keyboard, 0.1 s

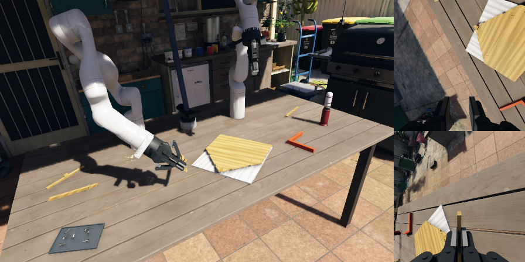R -96 494 696, 76 65 -7, -63 71 -30, 4. L 215 221 945, 3 85 -53, 8 52 85, 27. Camera 641, -3 46 89, 100 7 0

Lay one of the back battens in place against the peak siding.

R> d4 r4 w3 l1 x4 L> a7 r1 s10 k1 q3 j2 x1
